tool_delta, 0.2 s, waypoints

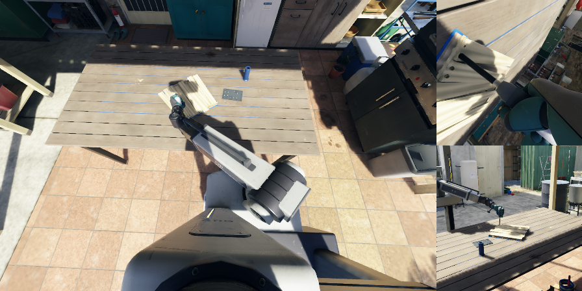R -215 744 607, 46 27 84, -88 24 41, 0, tips 35 65 102, 19 31 76, 6 28 74, -8 25 70, -21 27 68. Base. Camera 884, 0 93 37, 100 0 0

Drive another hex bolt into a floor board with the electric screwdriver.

R507506510504510498500t497504498i502501483m500503485r501503484l504501484 B500500500
